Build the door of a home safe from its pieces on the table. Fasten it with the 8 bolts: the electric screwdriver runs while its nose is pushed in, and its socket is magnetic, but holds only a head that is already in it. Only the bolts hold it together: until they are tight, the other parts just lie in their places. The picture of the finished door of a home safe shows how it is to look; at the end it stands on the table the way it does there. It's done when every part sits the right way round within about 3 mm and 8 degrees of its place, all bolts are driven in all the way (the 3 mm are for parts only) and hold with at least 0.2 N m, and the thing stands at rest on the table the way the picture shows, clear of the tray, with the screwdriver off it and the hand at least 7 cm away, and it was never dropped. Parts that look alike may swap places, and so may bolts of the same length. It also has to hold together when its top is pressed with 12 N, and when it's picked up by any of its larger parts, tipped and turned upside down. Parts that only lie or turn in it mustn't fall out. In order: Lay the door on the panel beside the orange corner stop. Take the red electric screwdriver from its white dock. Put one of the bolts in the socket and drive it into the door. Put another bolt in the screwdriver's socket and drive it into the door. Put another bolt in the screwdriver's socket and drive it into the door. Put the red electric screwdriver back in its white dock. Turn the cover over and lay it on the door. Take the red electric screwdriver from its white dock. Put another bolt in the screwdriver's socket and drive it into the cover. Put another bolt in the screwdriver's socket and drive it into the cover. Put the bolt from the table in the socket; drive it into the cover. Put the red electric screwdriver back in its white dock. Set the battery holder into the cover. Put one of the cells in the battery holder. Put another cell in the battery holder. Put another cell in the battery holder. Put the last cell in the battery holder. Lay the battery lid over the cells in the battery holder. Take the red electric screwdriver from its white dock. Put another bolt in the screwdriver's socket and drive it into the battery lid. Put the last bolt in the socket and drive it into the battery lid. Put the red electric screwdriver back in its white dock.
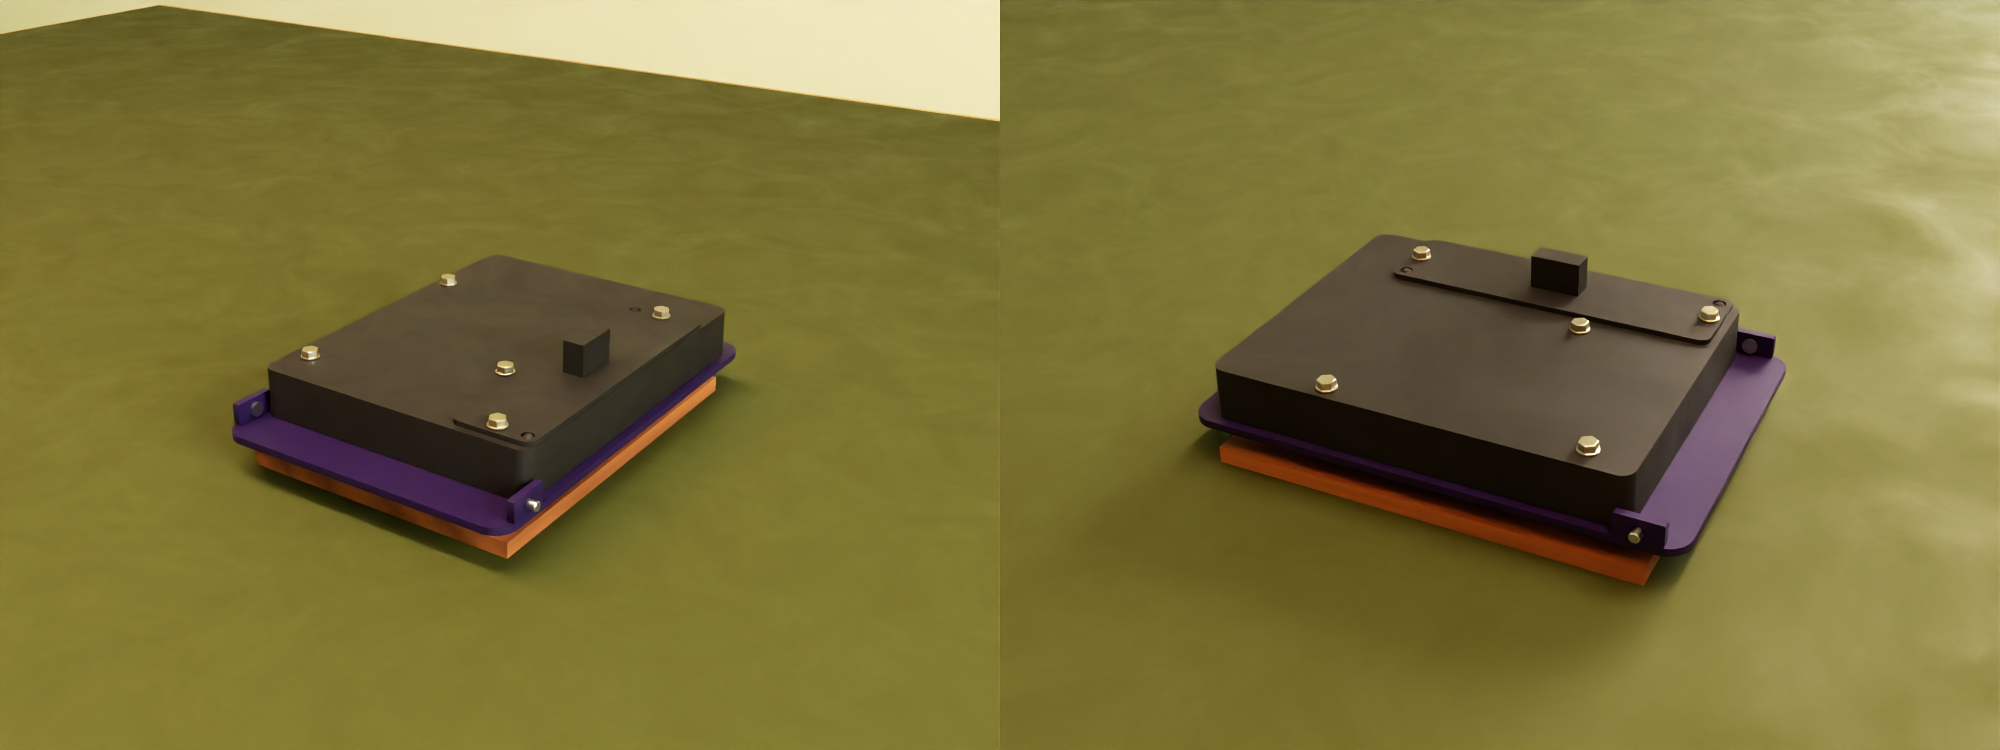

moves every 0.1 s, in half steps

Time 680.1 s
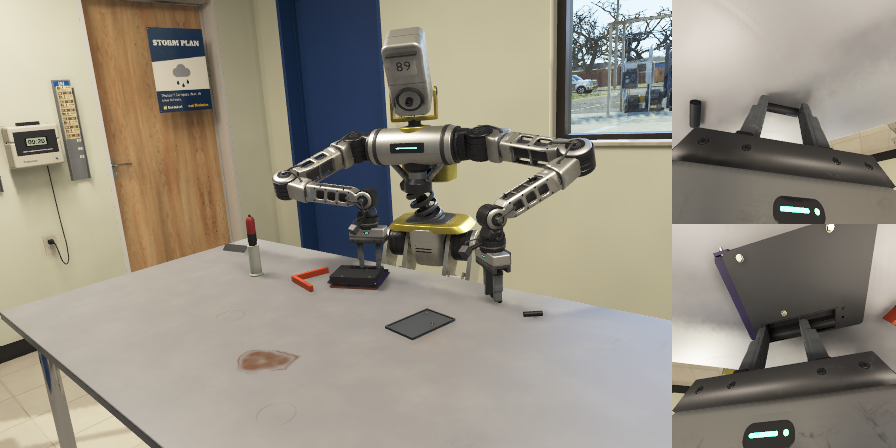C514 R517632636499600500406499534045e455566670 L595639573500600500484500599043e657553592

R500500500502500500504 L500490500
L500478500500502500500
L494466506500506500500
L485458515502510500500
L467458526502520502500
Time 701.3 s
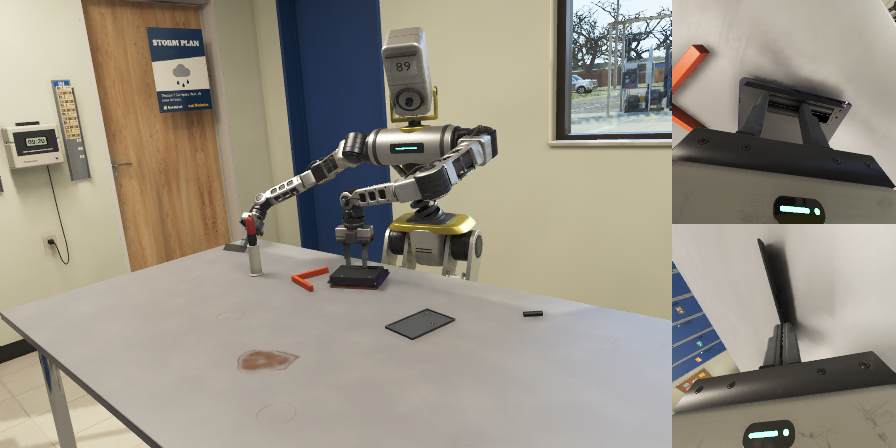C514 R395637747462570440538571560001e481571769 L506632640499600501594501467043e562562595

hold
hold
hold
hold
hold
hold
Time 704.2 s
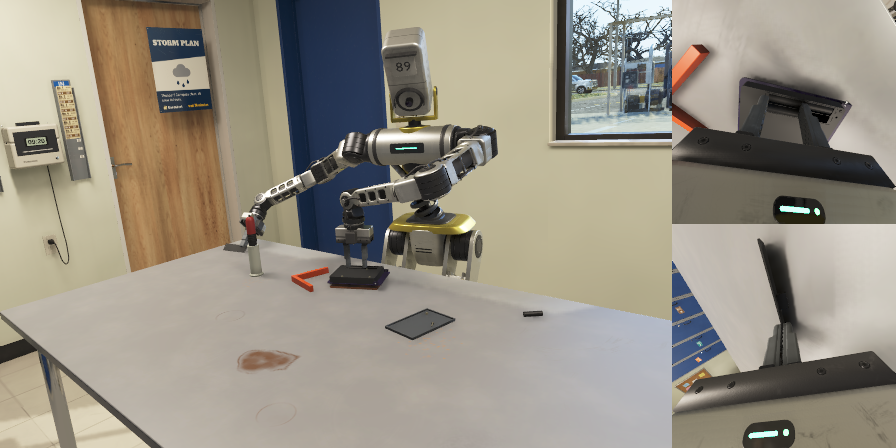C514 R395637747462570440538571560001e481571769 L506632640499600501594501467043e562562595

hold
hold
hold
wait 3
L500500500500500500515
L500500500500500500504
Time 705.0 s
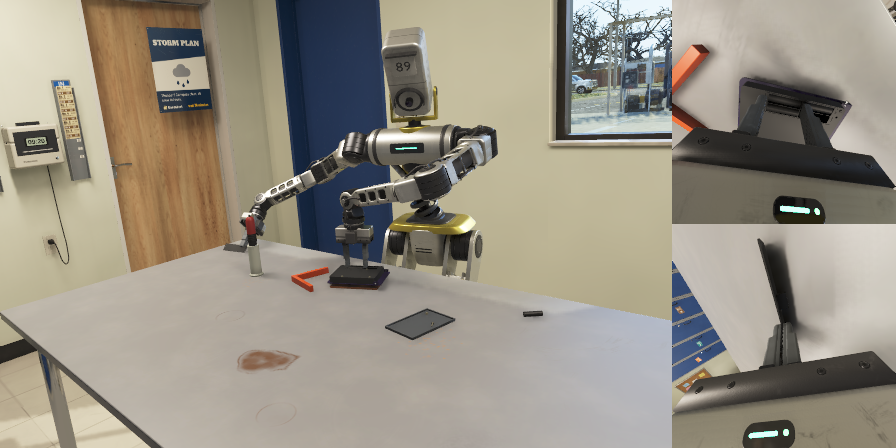C514 R395637747462570440538571560001e481571769 L506632640499600501594501467058e562562595

hold
hold
hold
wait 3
L500498500
L500494500
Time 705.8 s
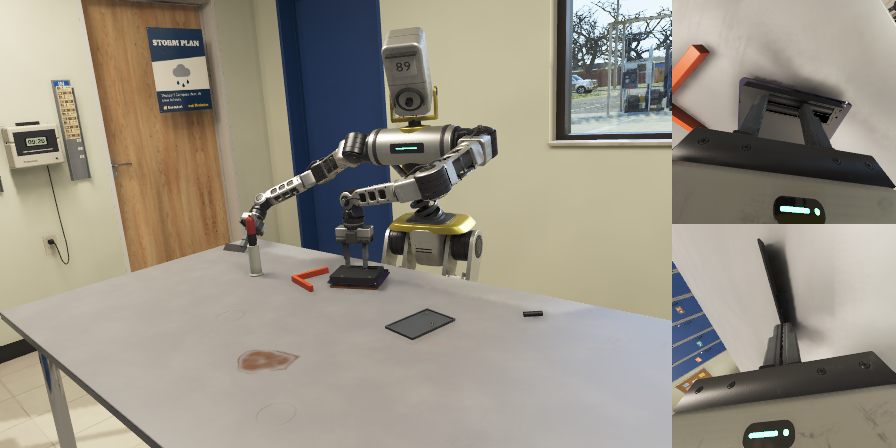C514 R395637747462570440538571560001e481571769 L507632640499600501594501467047e562562595

L500488500
L504478498
L508468494
L517466483500498500500
L531468471500496500504
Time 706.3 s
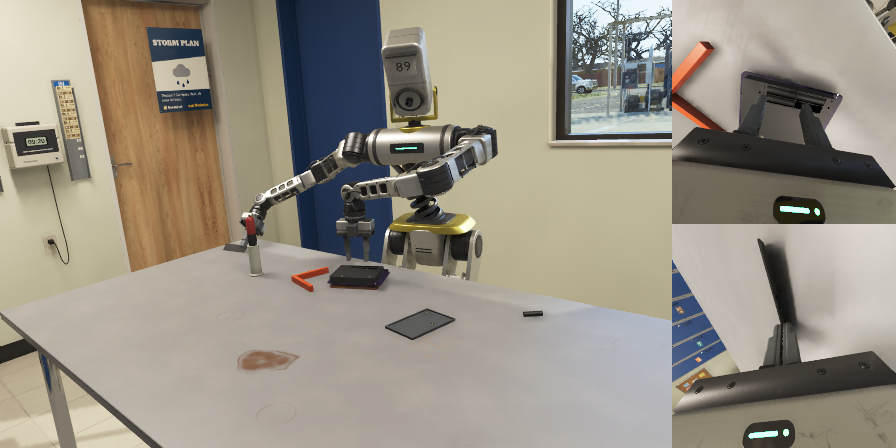C514 R395637747462570440538571560001e481571769 L508626638498600501595502468047e563559592

L548476456500496498500
L561486443500496498500
L571496433500494500500
L577502428500494500500e592484454
L579504426500494498500
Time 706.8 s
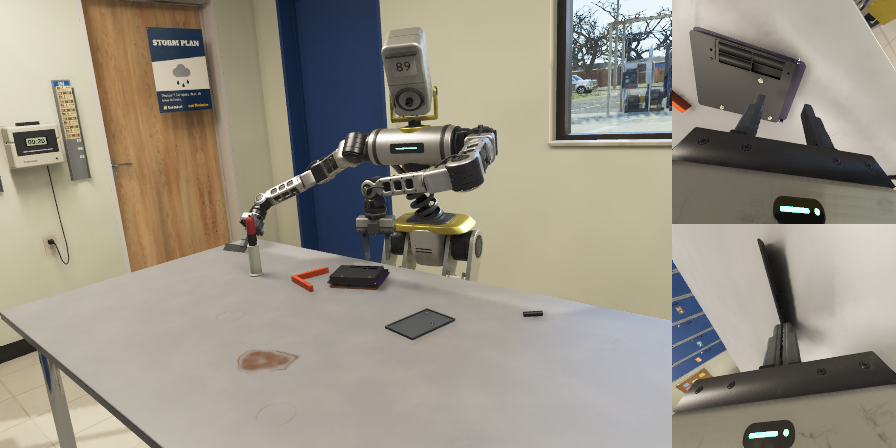C514 R395637747462570440538571560001e481571769 L525622623498600500596502472051e583555580

L581502428500494498503
L579504428500494498500
L579504426500494498497
L577504426500494498500
L577502426500494500500
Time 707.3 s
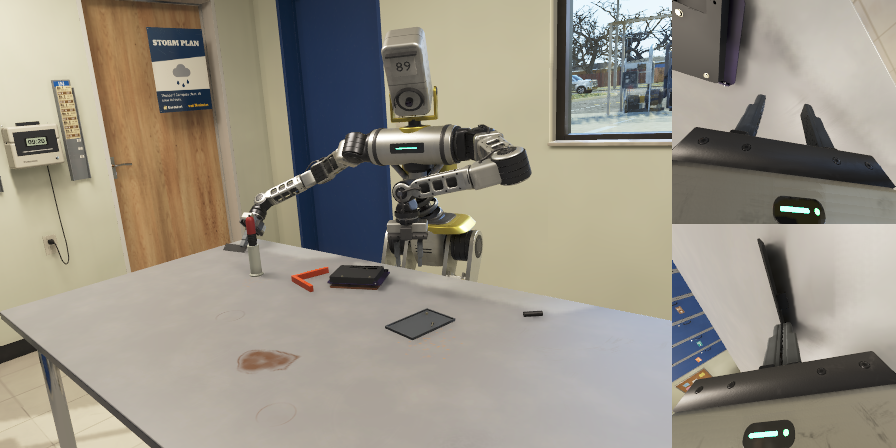C514 R395637747462570440538571560001e481571769 L546623604499600501597501478051e611552575

L577502426500492500500
L577502426e595484516
L577504426498494498500
L579504426498492498505
L581504426500492498500
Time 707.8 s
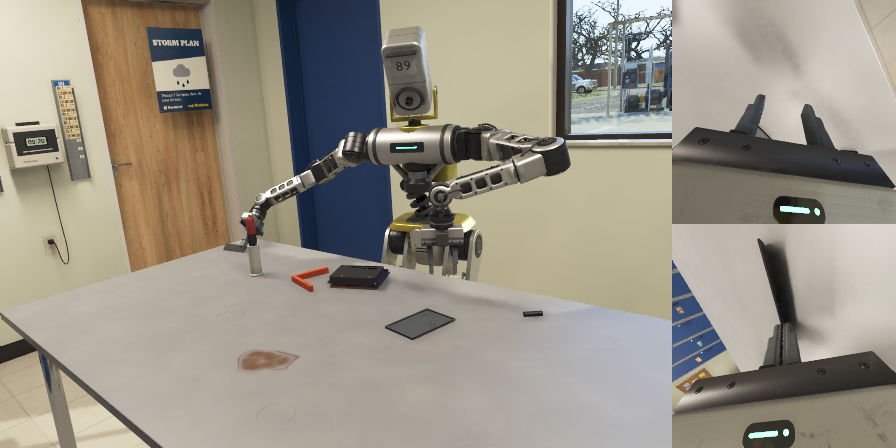C514 R395637747462570440538571560001e481571769 L567624584499600500599500484055e636549580

L579502426500494500497
L579502426500494500500
L579502426500494500500
L579504426500494498500
L579504426500494498500
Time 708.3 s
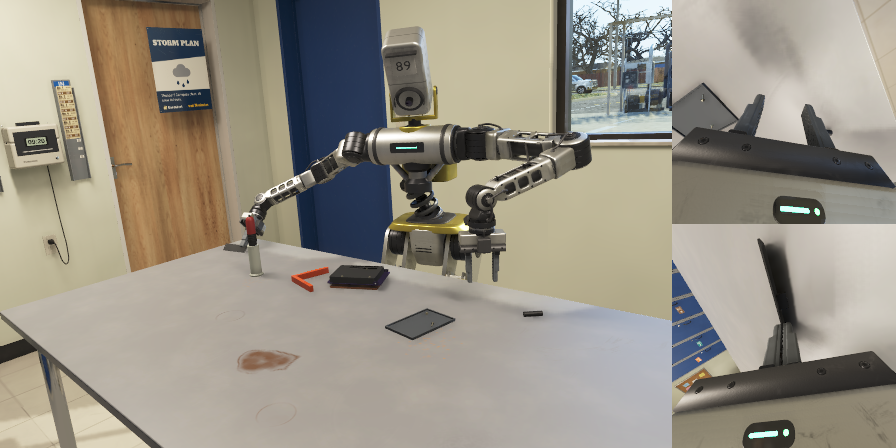C514 R395637747462570440538571560001e481571769 L588625565500600500599500489052e653548589

L577502426500492500500
L577502426498494500500
L567508435498494498504
L556516447
L538524462500498500500e498498498
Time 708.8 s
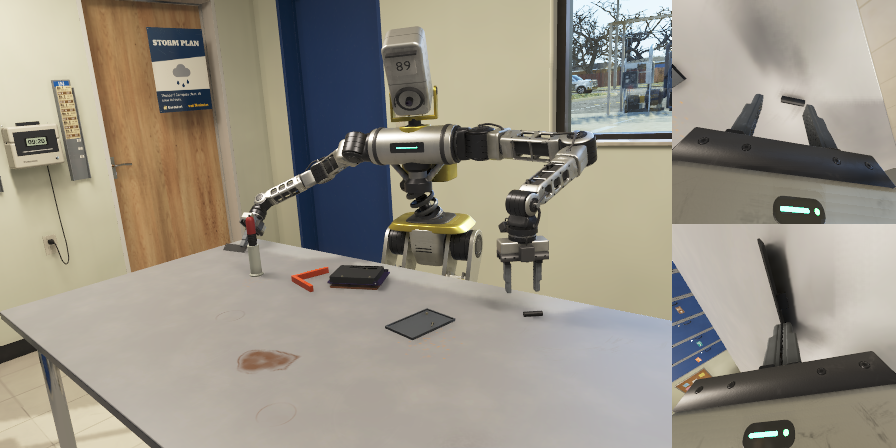C514 R395637747462570440538571560001e481571769 L607627547500600500600500495056e658548592

L525530477500498500500
L511532487
L506534498
L500526500
L500516500498500500503
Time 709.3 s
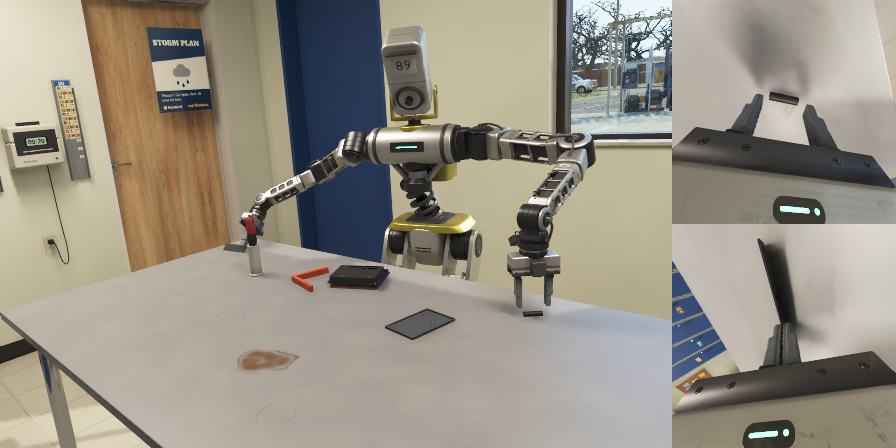C514 R395637747462570440538571560001e481571769 L611635544500600500600500496056e656549591

L500506500
L500502500500500500495
hold
hold
hold
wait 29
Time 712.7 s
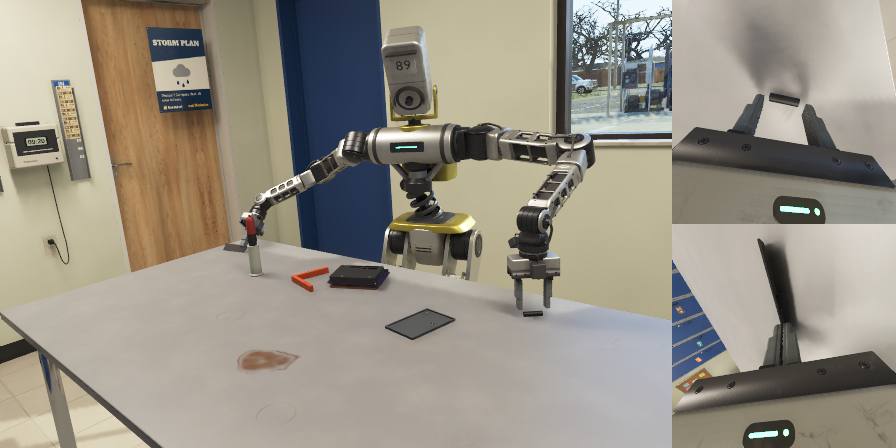C514 R395637747462570440538571560001e481571769 L611636544500600500600500496054e656549591

L500506500
L500510500
L500514502
L500514502
L500510500
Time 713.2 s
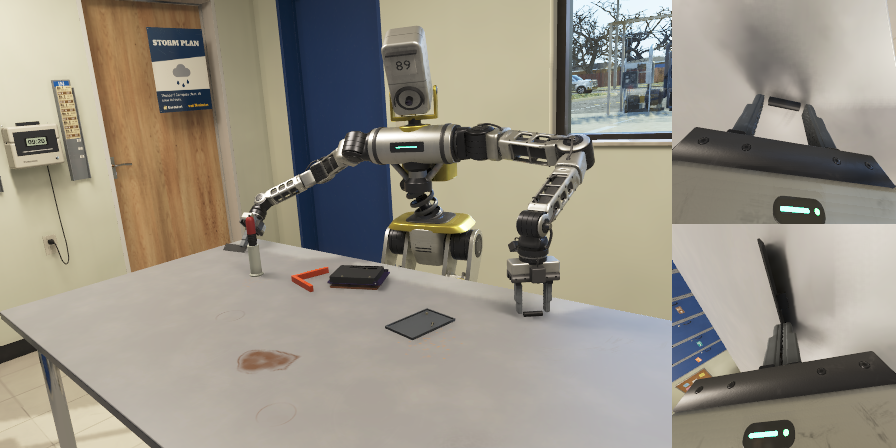C514 R395637747462570440538571560001e481571769 L611638544500600500600500496054e655550590

L500506500
hold
hold
L500500500500500500484
hold
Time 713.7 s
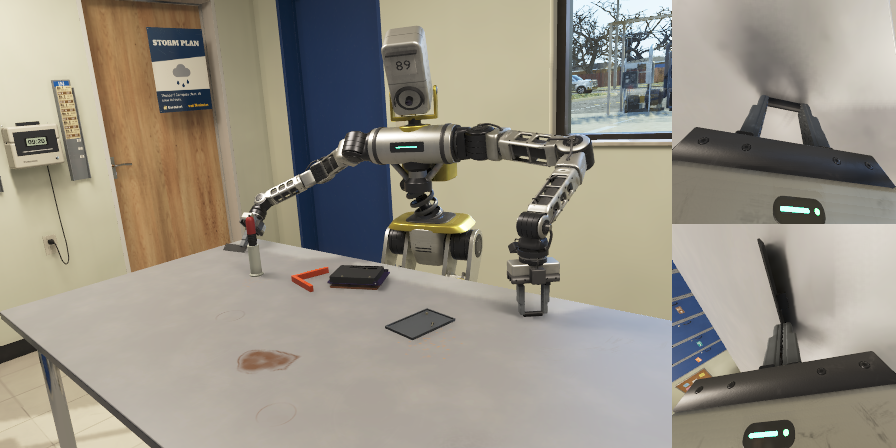C514 R395637747462570440538571560001e481571769 L611639544500600500600500496043e655550590

hold
L500500500500500500492
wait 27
L500494500
L500482500
L496468504
L488458511
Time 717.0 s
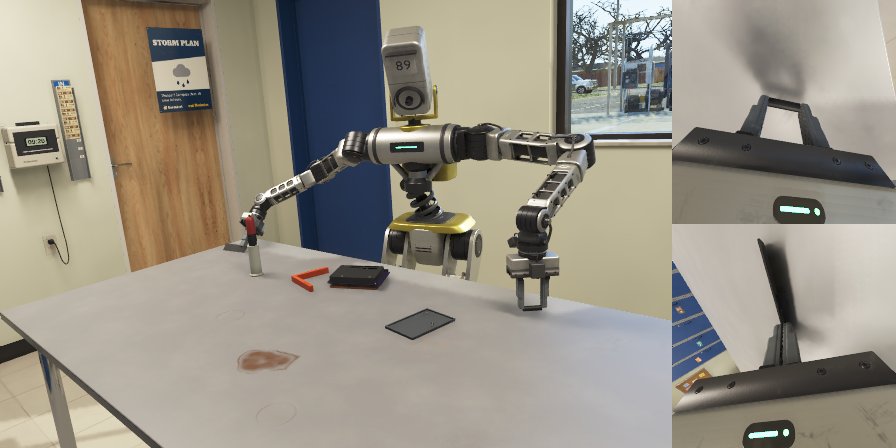C514 R395637747462570440538571560001e481571769 L610634545500600500600500496043e656550591

L473456523500502500500
L458462540500504502500
L443472555500506502500
L429484569502506502500
L421490576502506502500e479496483
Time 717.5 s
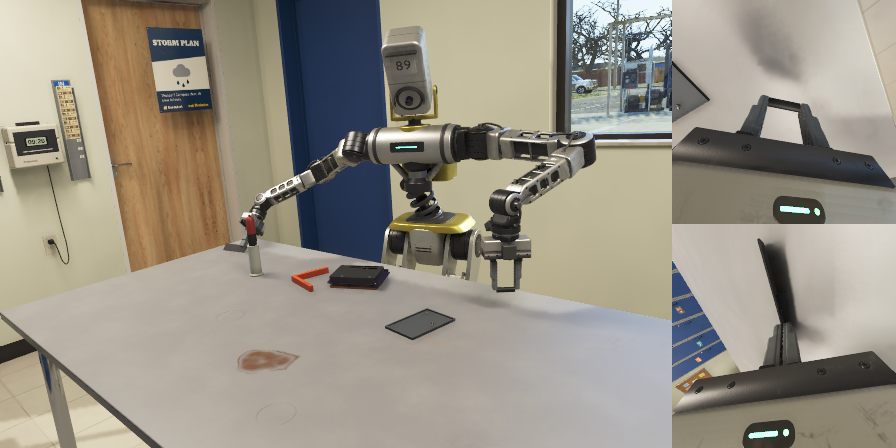C514 R395637747462570440538571560001e481571769 L598627556499600500600501492043e657548592

L420492578502508504500
L418492578502508504500
L418494580502508504500e455502470
L418494578500508502500
L420492578500508502500
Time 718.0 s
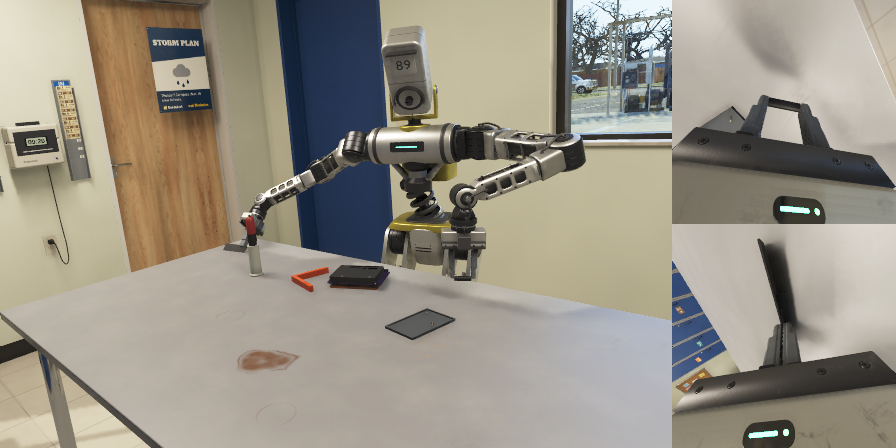C514 R395637747462570440538571560001e481571768 L574625579496600501599504484043e646548584

L422492580502506504500
L422492580502506504500e426506469
L422492578500508504500
L422492578500508504500
L422492580502508504500
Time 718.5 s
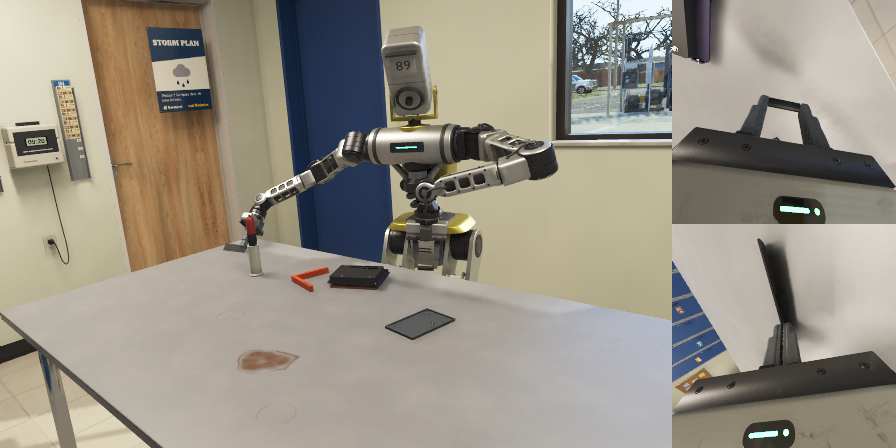C514 R395637747462571440538571560001e481571769 L555623598494600501597507479043e625551577

L420492580502508502500e393506487
L420492578500508502500
L420490578500508504500
L420490580502506504500
L420492580502506504500
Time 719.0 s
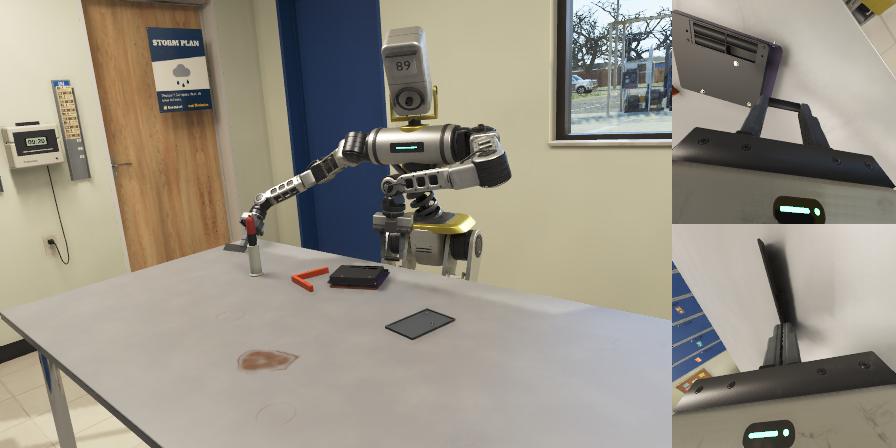C514 R395637747462571440538571560001e481571769 L531620621491600503595509472043e596553576

L425498574500506504500
L435502563500506504500e415506532
L448512548500506502500
L465522532500504502500
L483532517
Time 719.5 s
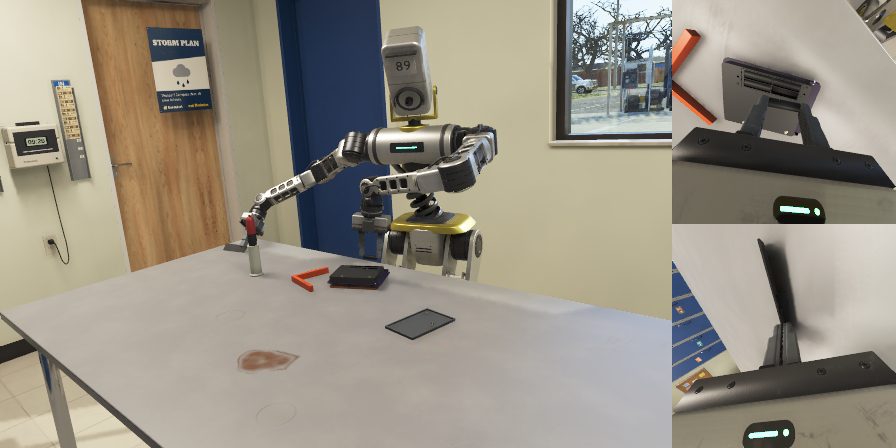C514 R395637747462570440538571560001e481571769 L517623634490599503594511467043e576556584

L494534506
L498528500
L500520500
L500512500
hold
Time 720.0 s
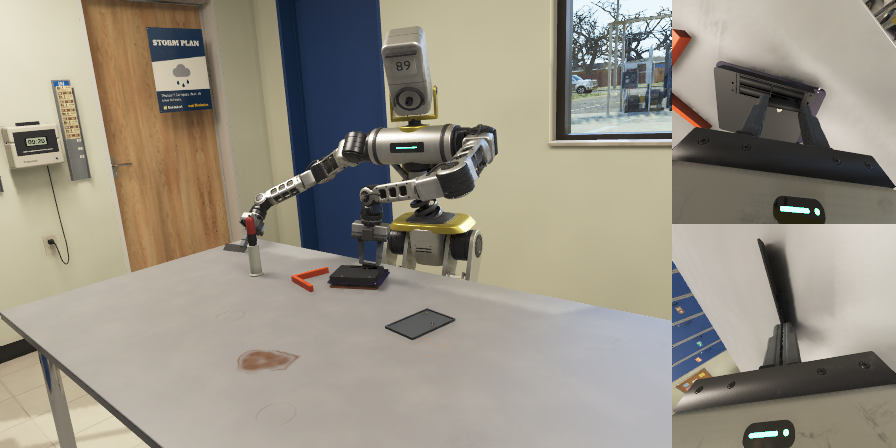C514 R395637747462570440538571560001e481571769 L517629634489599503594511467043e575560585

hold
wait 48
L500504500
L500508500500502500500
L500508500
hold
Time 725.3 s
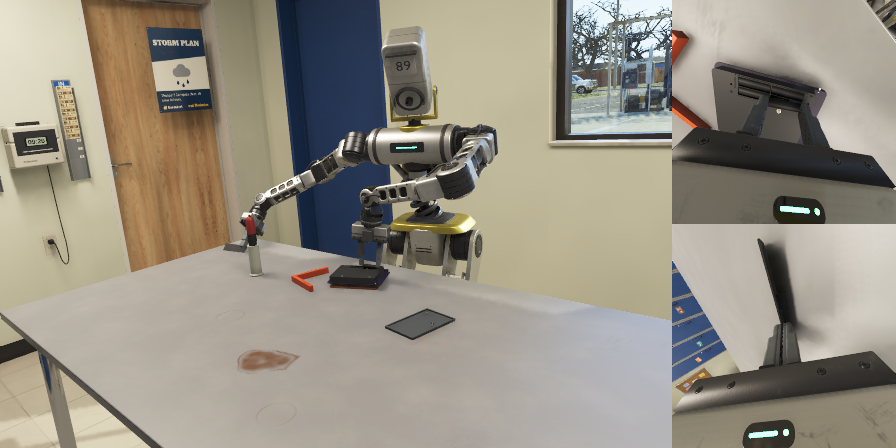C514 R395637747462570440538571560001e481571769 L517630634489599504594511466043e575561585

L502502500500500498500
L504502500500500496500
L502504500498500492500
L500506500495500488500
L500506500495500488500
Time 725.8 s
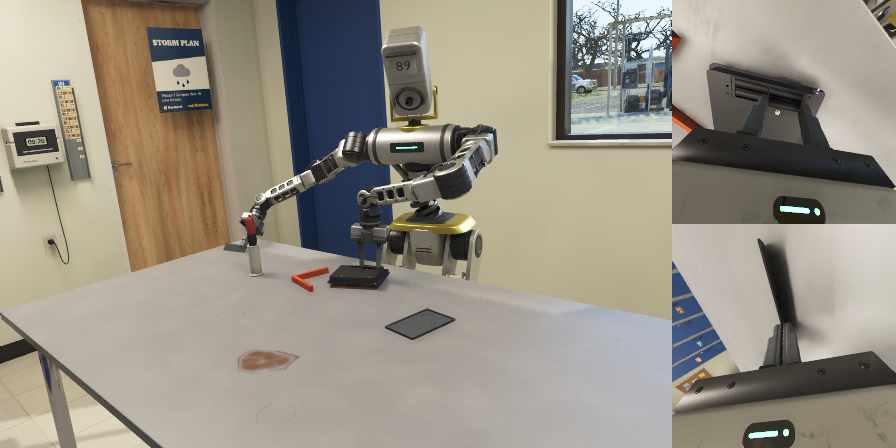C514 R395637747462570440538571560001e481571769 L517631634495600502594505466043e572561586

L500504500496500490500
L498506500
L498506500
L500504500
hold
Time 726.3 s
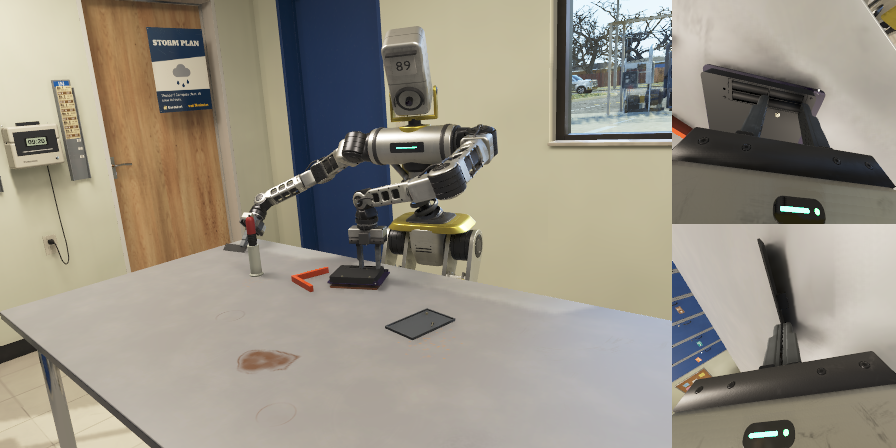C514 R395637747462570440538571560001e481571769 L517632634499600500594501466043e570561588

hold
hold
hold
hold
hold
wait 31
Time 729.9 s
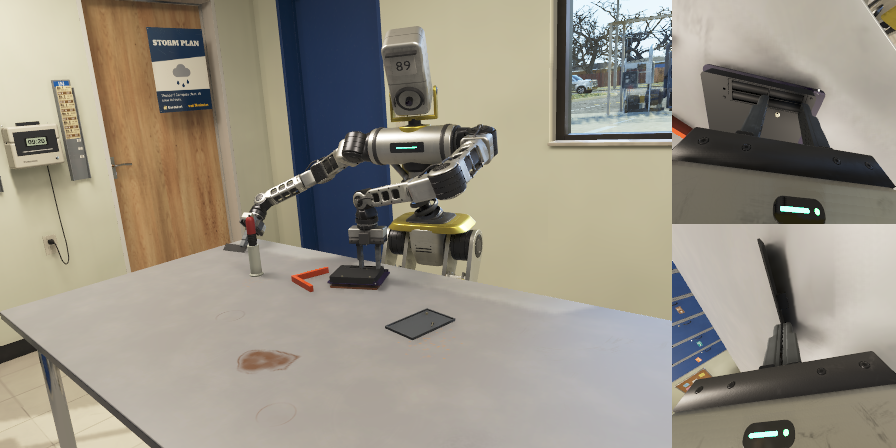C514 R395637747462570440538571560001e481571769 L517632634499600500594501466043e570561588

hold
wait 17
R500498500 L500502500500500500514
R500488500 L500502500500500500504
R500474498
R500456496500498502500
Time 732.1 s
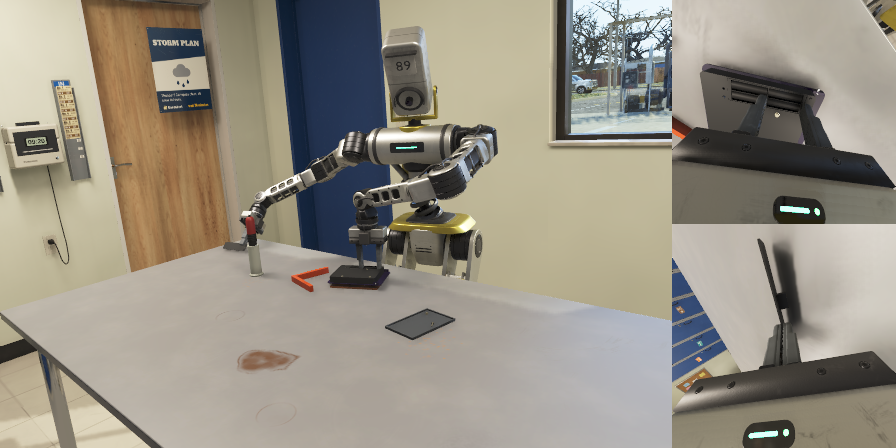C514 R395635747462570440538571560001e482569770 L517632634500600500594500466047e570561588

R496444490502494504500
R491436474504486506500 L498500500
R486434455509478512500
R477438433515466517500 L498494500
R472446417519458521500 L500488500
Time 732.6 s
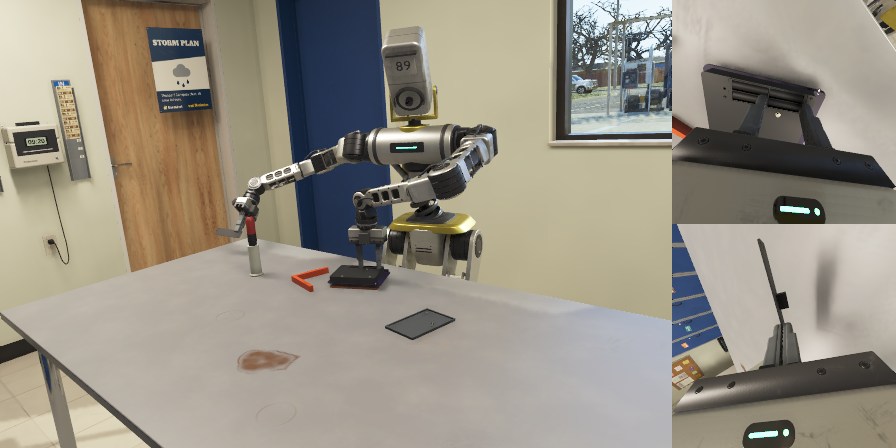C514 R392618738466572439521569569001e480561772 L517632635499600500594501466047e570561588

R468452407519452523500 L500478498
R468454409519450523500 L502466494502500502503
R466452408517450525500 L503454486504502508500
R468452405515450525500 L509446474509504514490
R468452405515448523500 L512440455513506521500
